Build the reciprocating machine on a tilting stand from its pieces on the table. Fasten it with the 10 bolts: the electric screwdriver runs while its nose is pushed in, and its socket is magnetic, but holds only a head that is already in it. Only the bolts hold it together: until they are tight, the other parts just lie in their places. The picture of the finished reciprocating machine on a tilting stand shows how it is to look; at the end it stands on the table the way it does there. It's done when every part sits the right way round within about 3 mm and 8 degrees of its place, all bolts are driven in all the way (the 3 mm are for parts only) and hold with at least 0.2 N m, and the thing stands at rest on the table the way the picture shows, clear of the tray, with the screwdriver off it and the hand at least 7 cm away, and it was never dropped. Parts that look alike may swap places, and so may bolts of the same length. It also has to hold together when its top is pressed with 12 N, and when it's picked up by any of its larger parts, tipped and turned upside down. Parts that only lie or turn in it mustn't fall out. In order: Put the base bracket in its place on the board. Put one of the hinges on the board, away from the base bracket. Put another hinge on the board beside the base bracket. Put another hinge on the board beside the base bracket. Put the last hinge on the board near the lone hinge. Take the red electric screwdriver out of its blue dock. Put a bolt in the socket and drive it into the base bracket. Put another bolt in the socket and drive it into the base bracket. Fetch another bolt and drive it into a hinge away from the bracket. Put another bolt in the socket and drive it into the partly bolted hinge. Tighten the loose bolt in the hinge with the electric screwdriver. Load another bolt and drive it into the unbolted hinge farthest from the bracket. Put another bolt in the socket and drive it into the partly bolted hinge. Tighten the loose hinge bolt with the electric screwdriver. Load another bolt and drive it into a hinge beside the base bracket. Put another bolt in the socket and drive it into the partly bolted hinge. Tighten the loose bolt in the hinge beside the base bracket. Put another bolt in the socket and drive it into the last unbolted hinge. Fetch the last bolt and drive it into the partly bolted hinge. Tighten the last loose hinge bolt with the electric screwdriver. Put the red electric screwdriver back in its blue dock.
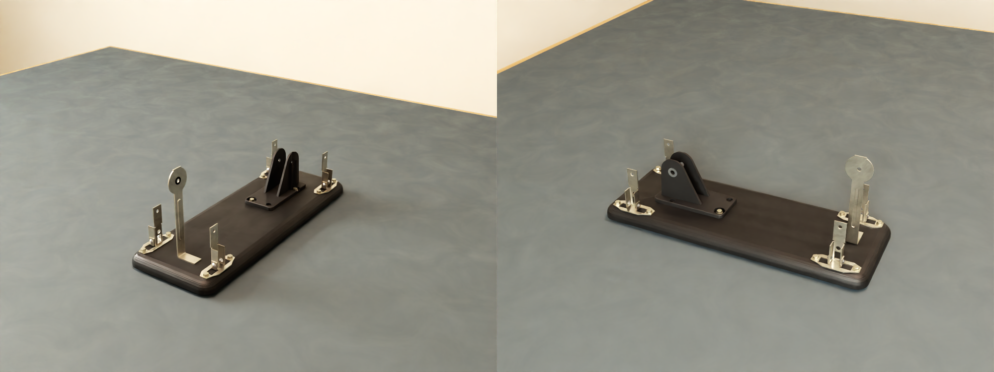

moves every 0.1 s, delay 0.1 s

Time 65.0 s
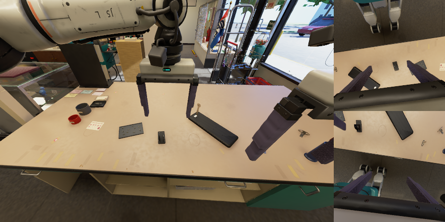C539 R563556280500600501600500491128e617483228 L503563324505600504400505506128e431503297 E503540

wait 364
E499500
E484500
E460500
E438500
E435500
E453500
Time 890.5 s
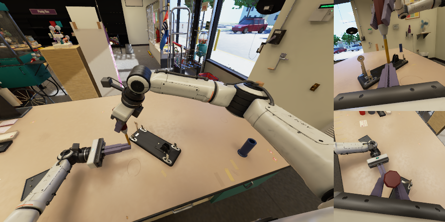C539 R450591332451586513529502596030e557543317 L456625333594510531532501405002e408596243 E486540

R500498500
R500489501 L494504498
R500476502 L484509495500500501495
R501464508 L472509490500502507500
R501456514 L463507484500504514500
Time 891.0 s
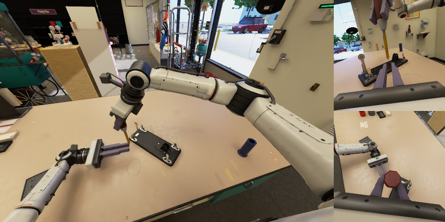C539 R450586333451586513529502596030e557541317 L453627332594510532532501405016e407596244 E486540

R501452517 L457505480499505519505
R502451518 L455504480499506521500
R503455523 L454503481500506522500
R504462530 L454503481500506522500
R504479537 L453501481499506522500
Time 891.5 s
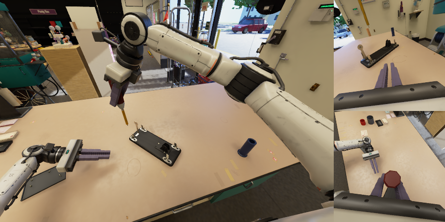C539 R451561343451586512529502596030e552528316 L429630322587543523521510403011e392586238 E486540

R504499543 L453500481499506522500
R504520541 L453501482500506522500
R503535534 L453502481500506521500
R503543527e498518501 L452502480499506521500e487484490
R503547521 L451501481499506522500
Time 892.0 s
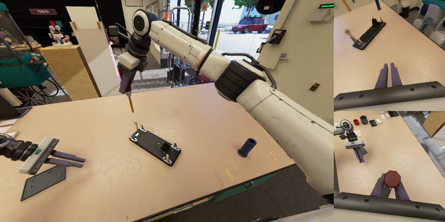C539 R453562362451586512528503596030e545529315 L404630313567573515506515401011e381574232 E486540

R502548518 L451500482499506522500
R500546516 L450499482499506522500
R499542512 L450499482500506522500
R500538506 L450499482500505522500
R500531501 L453498483500505521500
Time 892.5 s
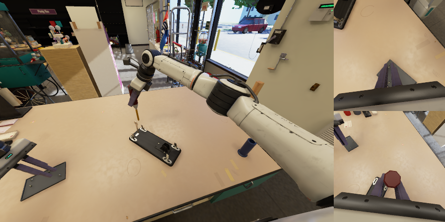C539 R454588373451586512529502596030e542540315 L376629302532594508489512401011e374565225 E486540

R501524500 L456497484500505519500
R501517500 L466505487499504515500
R500511500 L480515493499502509500
R500505500 L491517497500501504500
L498514498
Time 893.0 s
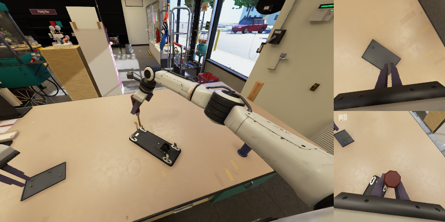C539 R454603374451586513529502596030e542547314 L352631294498600506477505403011e371561219 E486540

L500508499
L501503500
hold
hold
L500500500
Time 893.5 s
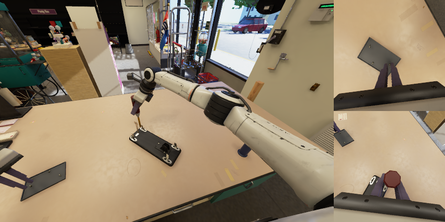C539 R454603374451586513529502596030e542548314 L351635294497600506476505403011e372562218 E486540

hold
hold
hold
hold
hold
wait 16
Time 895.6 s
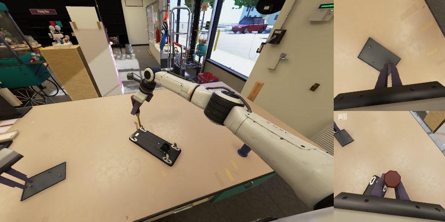C539 R454603374451586513529502596030e542548314 L351635294497600506476505403011e372562218 E486540

hold
hold
hold
hold
hold
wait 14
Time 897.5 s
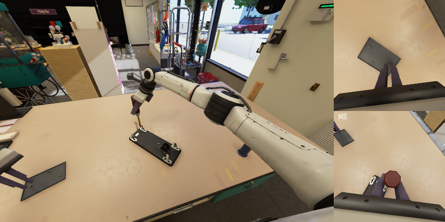C539 R454603374451586513529502596030e542548314 L351635294497600506476505403011e372562218 E486540

hold
hold
hold
hold
hold
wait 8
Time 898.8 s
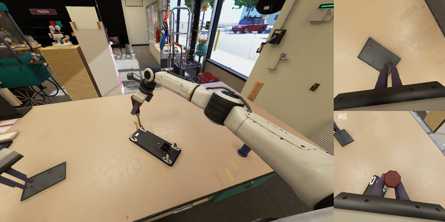C539 R454603374451586513529502596030e542548314 L351635294497600506476505403011e372562218 E486540

hold
hold
hold
hold
hold
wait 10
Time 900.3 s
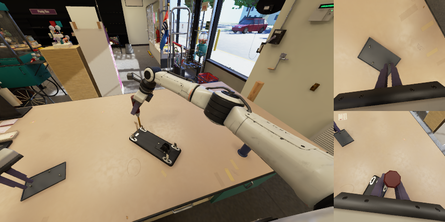C539 R454603374451586513529502596030e542548314 L351635294497600506476505403011e372562218 E486540

hold
hold
hold
hold
hold
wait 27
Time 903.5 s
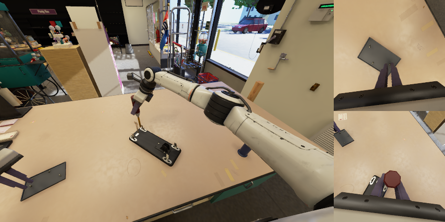C539 R454603374451586513529502596030e542548314 L351635294497600506476505403011e372562218 E486540

R500500500 L499501500501501503503
R500502500 L496503501502502509500
R500503500 L494505501504503514500
R501503501 L494506501505504517495
L494505501505504517500
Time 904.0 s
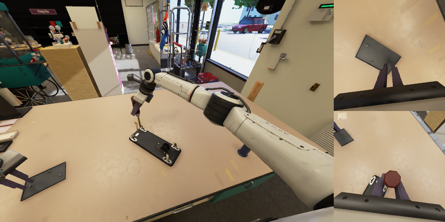C539 R454605374451586513529502596030e542548314 L350636294485598510473505404014e371561215 E486540

R500500500 L494504502504503514500
R500500500 L496504502503502510500
R500500501 L498503501502501506500
R500500501 L499503500501501503500
L500502500
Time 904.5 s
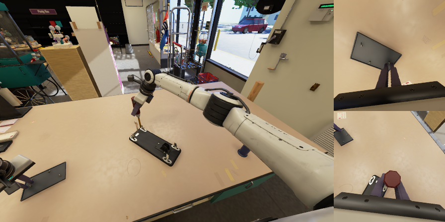C539 R454606374451586513529502596030e541549314 L347638295463591518467505406008e371561211 E486540

R500499499 L500502500
L501503500
R501499499 L501503500
R501499500
L500502500500500500503
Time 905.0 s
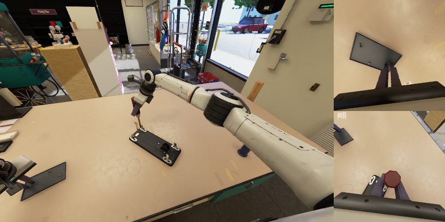C539 R454606374451586513529502596030e542549314 L347639295462591518466505406008e371561211 E486540

L500502500500500500503
L500502500500500500492
R500500500
R500500501e500496500
R500501501 Le501503500
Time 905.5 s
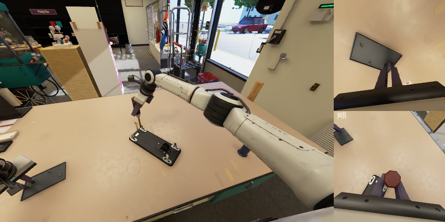C539 R454606374451586513529502596030e541549314 L347639295462591518466504406006e371561211 E486540

R500501500 L501502500
R500501500
hold
R500500500
R500500500
hold
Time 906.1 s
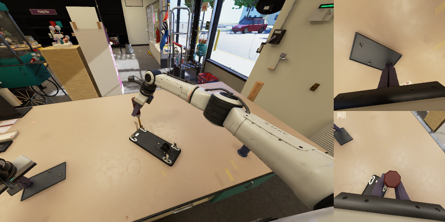C539 R454607374451586513529502596030e541549314 L347639295461591518466504406001e371562211 E486540

hold
hold
hold
hold
hold
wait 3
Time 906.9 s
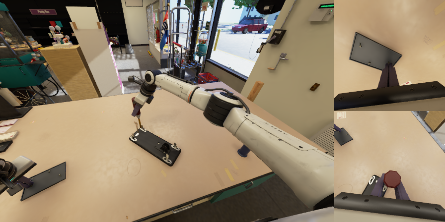C539 R454607374451586513529502596030e541549314 L347639295461591518466504406001e371562211 E486540

hold
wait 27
L501498500500500499500
R500501500 L502487501
R500502500 L509479504501498496500
R500503500 L527484509501496489500
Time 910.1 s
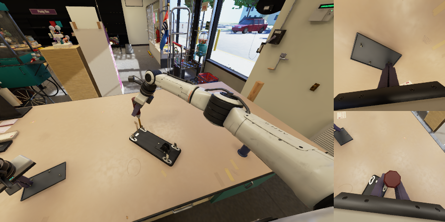C539 R454607374451586513529502596030e542549314 L348637295462591518466505406001e371561211 E486540

R500505501 L542493514502495484500
R500506501 L547497518503494482500
L548499518502493481500
R500505501 L548500518502493481500
R499505501 L548501517502494481500
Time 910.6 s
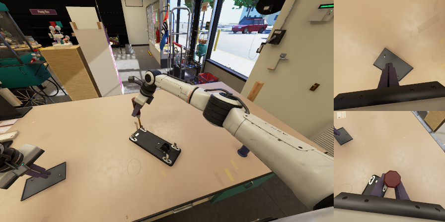C539 R454607375451586513529502596030e541549314 L369633303488597519480517403001e372564217 E486540

L548500518502494480500
L549499519501494480500
L549499519501494481500
R500504500 L548498519501494480500
L548498518500494480500
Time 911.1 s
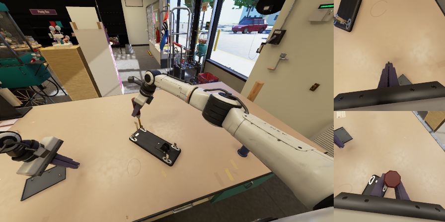C539 R454607375451586513529502596030e540549314 L397633313521595523499523403001e376571224 E486540

R500504501 L548498517500495480500e515519513
L547497517499495480500
L547497517499495480500
R499504501 L548496518499495480500
L547497518498496480500
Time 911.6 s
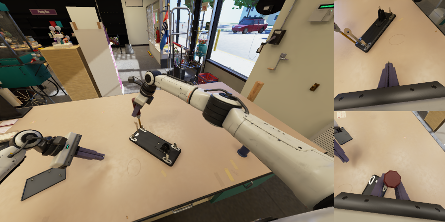C539 R454608375451586513529502596030e541549314 L424632322554581525518518403001e385581232 E486540

R499504500 L544497517498496482500
L539497515498496484500
R500504500 L532498511498497486500
L525498508499498489500
L518498506499499492500
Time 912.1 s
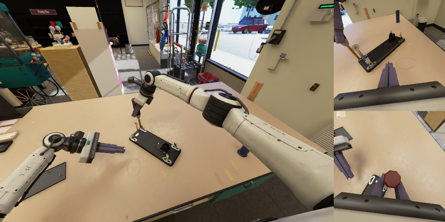C539 R454608375451586513529502596030e541549314 L447631331575560527529507404001e395589239 E486540

L511499504500499495500
L505500502
L501500500500500500500
hold
hold
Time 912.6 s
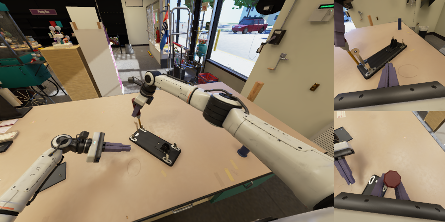C539 R454608375451586513529502596030e541549314 L453630332580553528531504405001e398591240 E486540

hold
hold
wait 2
R499502501
R499500501
R500500501
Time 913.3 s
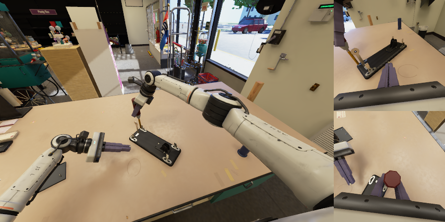C539 R454608375451586513529502596030e541549314 L453630332580554528531504405001e398591240 E486540

R500500500
hold
hold
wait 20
R499501501
hold
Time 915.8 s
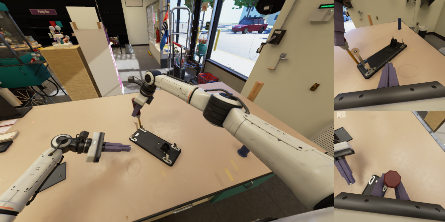C539 R454607374451586513529502596030e541549314 L453630332580554528531504405001e398591240 E486540

R499503501
R500504501
R500505501
R499505501
hold
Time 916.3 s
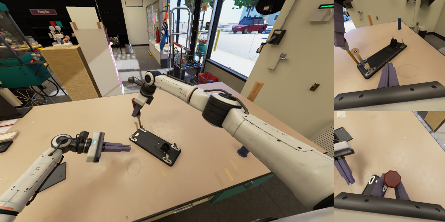C539 R454608375451586512529502596030e540549314 L453630332580554528531504405001e398591240 E486540

R499504501
hold
R500505501
hold
hold
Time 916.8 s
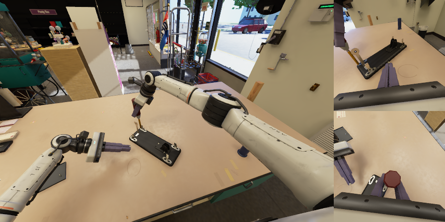C539 R454608375451586512529502596030e540549314 L453630332580554528531504405001e398591240 E486540

hold
hold
R499505500
hold
hold
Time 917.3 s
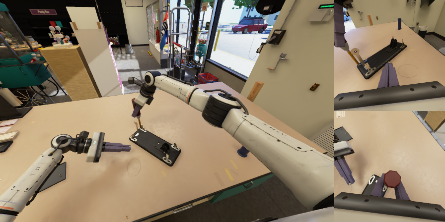C539 R454608375451586513529502596030e540549314 L453630332580554528531504405001e398591240 E486540

hold
hold
hold
hold
hold
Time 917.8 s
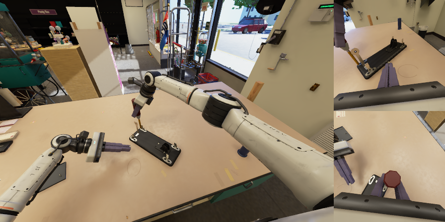C539 R454608374451586512528502596030e540549314 L453630332580554528531504405001e398591240 E486540

hold
hold
hold
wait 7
R500503501
R500501500
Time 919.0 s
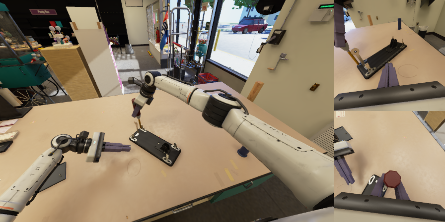C539 R454608375451586513529502596030e540549314 L453630332580554528531504405001e398591240 E486540

R500500500
R500500500
hold
hold
hold
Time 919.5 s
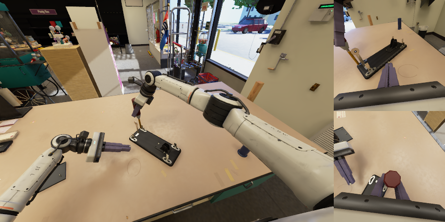C539 R454608374451586513529502596030e541549314 L453630332580554528531504405001e398591240 E486540

hold
hold
hold
hold
hold
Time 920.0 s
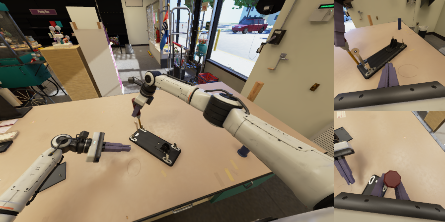C539 R454608374451586513529502596030e541549314 L453630332580554528531504405001e398591240 E486540

hold
hold
hold
hold
hold
